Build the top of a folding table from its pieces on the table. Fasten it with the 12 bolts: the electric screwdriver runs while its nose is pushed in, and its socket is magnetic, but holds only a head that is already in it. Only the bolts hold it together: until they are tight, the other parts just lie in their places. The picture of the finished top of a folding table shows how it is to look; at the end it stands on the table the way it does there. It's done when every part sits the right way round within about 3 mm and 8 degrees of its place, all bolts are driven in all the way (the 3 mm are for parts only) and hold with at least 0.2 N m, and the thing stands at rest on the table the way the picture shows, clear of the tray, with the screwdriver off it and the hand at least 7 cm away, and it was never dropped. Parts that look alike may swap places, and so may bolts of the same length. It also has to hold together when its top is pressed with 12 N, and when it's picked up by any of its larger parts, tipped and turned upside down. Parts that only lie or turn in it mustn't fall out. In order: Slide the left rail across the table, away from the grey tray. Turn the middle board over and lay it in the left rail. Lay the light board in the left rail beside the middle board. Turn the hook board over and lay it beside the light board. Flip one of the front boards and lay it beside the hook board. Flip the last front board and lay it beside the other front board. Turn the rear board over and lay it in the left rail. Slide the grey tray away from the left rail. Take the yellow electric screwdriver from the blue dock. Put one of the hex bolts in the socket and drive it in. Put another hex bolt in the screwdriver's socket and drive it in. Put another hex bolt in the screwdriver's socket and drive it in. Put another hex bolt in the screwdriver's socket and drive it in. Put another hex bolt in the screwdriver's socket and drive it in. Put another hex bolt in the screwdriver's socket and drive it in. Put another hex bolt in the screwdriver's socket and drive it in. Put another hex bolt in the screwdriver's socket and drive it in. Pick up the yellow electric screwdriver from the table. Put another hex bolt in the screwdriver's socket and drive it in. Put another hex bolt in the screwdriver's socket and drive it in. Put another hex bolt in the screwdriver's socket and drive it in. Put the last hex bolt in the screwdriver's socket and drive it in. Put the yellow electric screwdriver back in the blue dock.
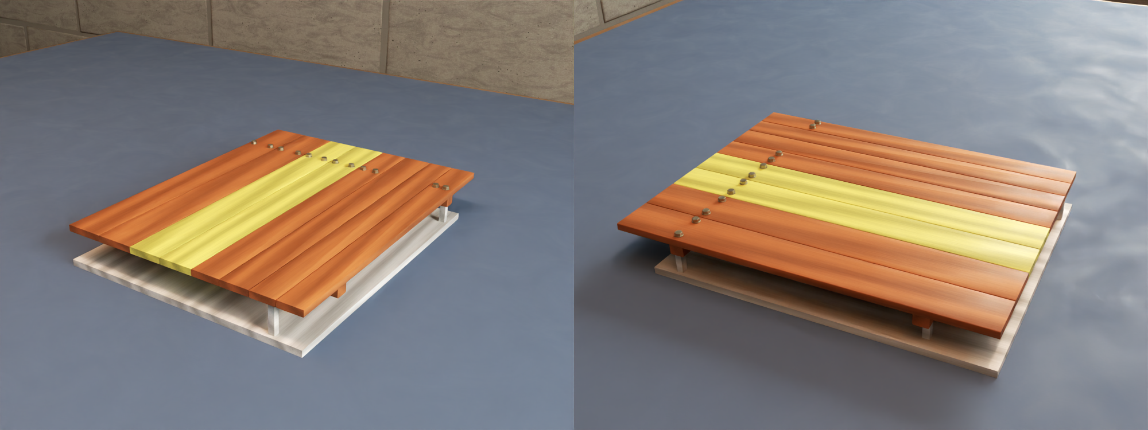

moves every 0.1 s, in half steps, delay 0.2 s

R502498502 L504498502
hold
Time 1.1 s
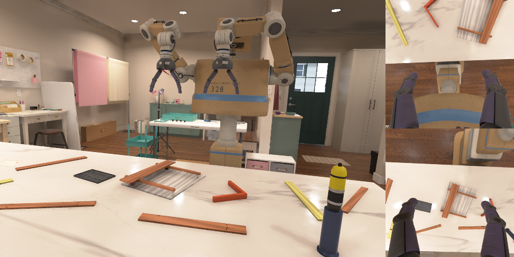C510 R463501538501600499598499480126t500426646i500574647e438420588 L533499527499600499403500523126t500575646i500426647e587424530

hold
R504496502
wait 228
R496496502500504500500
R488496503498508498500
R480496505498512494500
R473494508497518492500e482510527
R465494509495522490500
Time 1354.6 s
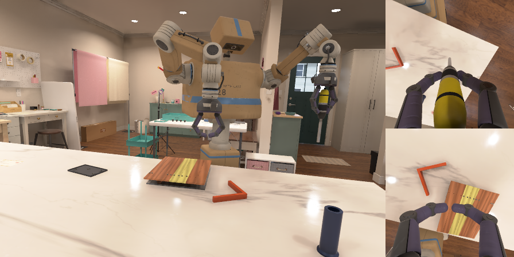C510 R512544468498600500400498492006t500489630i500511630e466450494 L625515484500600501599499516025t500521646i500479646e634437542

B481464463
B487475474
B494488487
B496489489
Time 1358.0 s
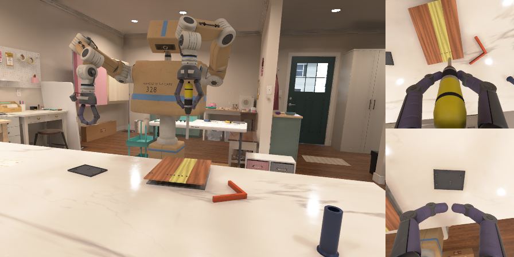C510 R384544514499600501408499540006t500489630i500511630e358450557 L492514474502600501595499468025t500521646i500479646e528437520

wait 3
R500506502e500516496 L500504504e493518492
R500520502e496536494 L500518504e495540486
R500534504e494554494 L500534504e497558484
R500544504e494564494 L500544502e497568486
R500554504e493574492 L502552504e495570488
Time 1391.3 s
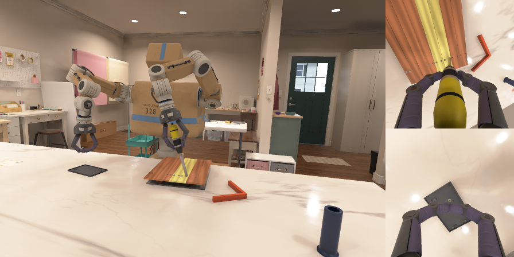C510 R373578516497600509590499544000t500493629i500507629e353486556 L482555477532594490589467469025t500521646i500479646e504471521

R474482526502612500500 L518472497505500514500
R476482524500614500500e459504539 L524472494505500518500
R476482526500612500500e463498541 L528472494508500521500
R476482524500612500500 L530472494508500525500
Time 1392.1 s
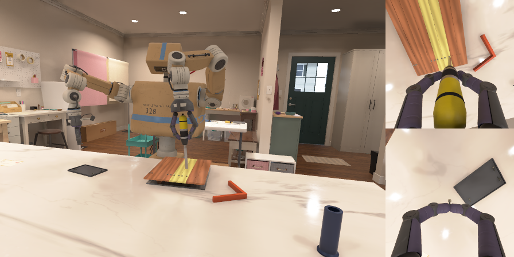C510 R360571529509600502537499407000t500493629i500507629e335486574 L489545476510599497594490467025t500521646i500479646e523465520

R493492509500534500500e495498512 L460482529502520504500
R498494504500516500500 L449484536500524502500
L443484538500526502500
R502496502 L443482538500526500500
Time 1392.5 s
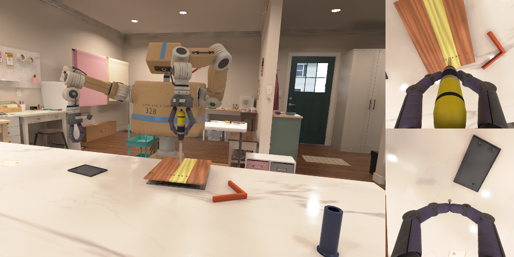C510 R358569533510600498493499400000t500493629i500507629e331487579 L484541480502600500590498456025t500521646i500479646e525463522

L445482536500526500500
L445482536500526500500
R502498502500500500500 L445482538502524502500
L445482536502524502500
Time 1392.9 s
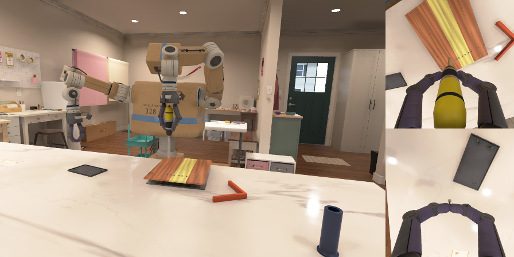C510 R358569533510600498491499400000t500493629i500507629e331486580 L471538488502600500580498440025t500521646i500479646e517461525

L445484536500526500500
L447484536500526500500
L450484534500524502500
L456484529500520502500
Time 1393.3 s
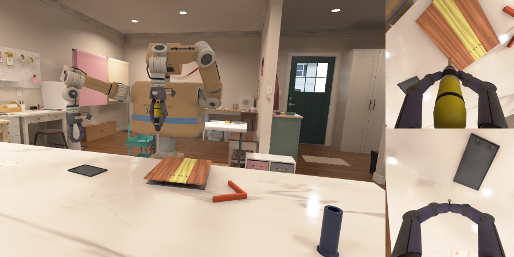C510 R358569533510600498491499400000t500493629i500507629e331486580 L459535495502600500569499427025t500521646i500479646e508459529

L464486525500516500500
L473490520500512500500
L487494513500508502500
L496494506
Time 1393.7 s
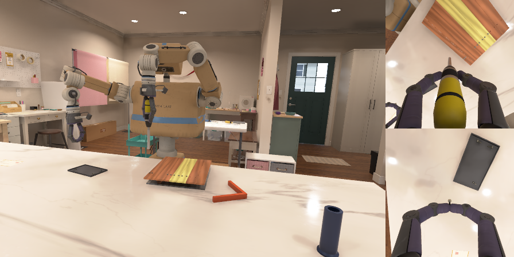C510 R358569533510600498491499400000t500493629i500507629e331486579 L447532502502600500555499416025t500521646i500479646e499459534

L502496504
hold
hold
hold
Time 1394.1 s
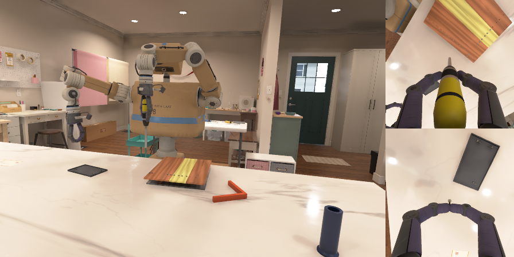C510 R358569533510600498491499400000t500493629i500507629e331486579 L445532504501600500552499414025t500521646i500479646e498459535

hold
Ri500497499
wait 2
R500496504500502500500t500503499
R495492510500508496500
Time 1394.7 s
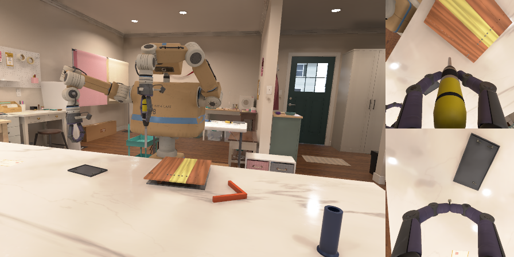C510 R358569533510600498491499400000t500493629i500506629e331486579 L445532504501600500552499414025t500521646i500479646e498459535

R490486521497514492500i500496498
R480480532495522486500
R471476542495530482500
R466472553492536479500
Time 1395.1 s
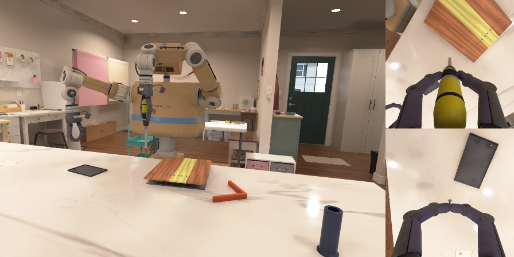C510 R356568535513599497485499401000t500493629i500507630e329487583 L445532504501600500552499414025t500521646i500479646e498459535

R468472555492538477500
R474476552490534475500
R481480546488526477500
R493486537488520479500
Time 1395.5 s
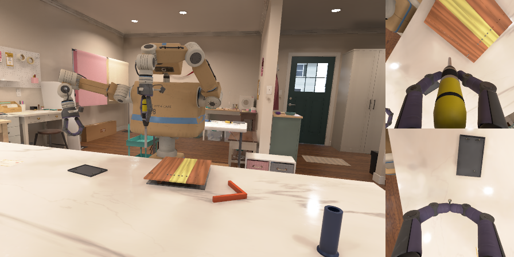C510 R351564544524596488464497407000t500493629i500507630e321494604 L445532504501600500552499414025t500521646i500479646e498459535

R502490530489516481500
R507494519489510483500
R515496513489504483500
R523500508489500483500
